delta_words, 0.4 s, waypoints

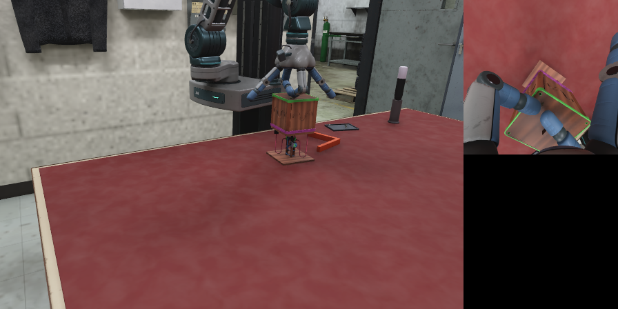R 179 218 1019, 0 100 0, -22 0 98, 7, tips 0 -13 127, 124 0 138, 0 13 127, -124 0 138. Base. Camera 1169, 1 36 93, 100 -2 0

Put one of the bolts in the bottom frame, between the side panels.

R left 1 down 8 tipaway 0 open 1t500500500i500500500m500500500r500500500 B500500500
